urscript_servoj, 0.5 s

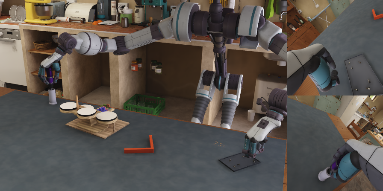R joints 18 65 28 91 44 -74 33, 584 -830 905, -1 -1 -100, 72 -70 0, 25, tips 22 37 153, 33 80 154, 9 83 153. L joints 72 59 -47 96 66 -56 3, 781 362 830, 0 0 -100, -91 42 0, 0, tips 24 -44 134, 27 -72 136, 9 -54 93. Torso joints 420. Base. Camera 2017 472 1547, -84 -41 -37, -44 90 0
servoj([0.3090, 1.1283, 0.4886, 1.5960, 0.7659, -1.2982, 0.5826]) # right
rq_move(202) # right
set_thumb([0.022, 0.037, 0.153]) # right
set_index([0.033, 0.080, 0.154]) # right
set_middle([0.009, 0.083, 0.153]) # right
servoj([1.2529, 1.0236, -0.8121, 1.6757, 1.1532, -0.9821, 0.0548]) # left
rq_move(255) # left
set_thumb([0.024, -0.044, 0.134]) # left
set_index([0.027, -0.072, 0.136]) # left
set_middle([0.009, -0.054, 0.093]) # left
set_torso([0.420])
set_base([0.000, 0.000, 0.0000])

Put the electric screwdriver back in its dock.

servoj([0.3083, 1.1226, 0.4902, 1.5929, 0.7700, -1.2953, 0.5802]) # right
rq_move(234) # right
set_thumb([0.022, 0.063, 0.144]) # right
set_index([0.031, 0.072, 0.152]) # right
set_middle([0.008, 0.066, 0.146]) # right
set_base([0.000, 0.000, 0.0002])
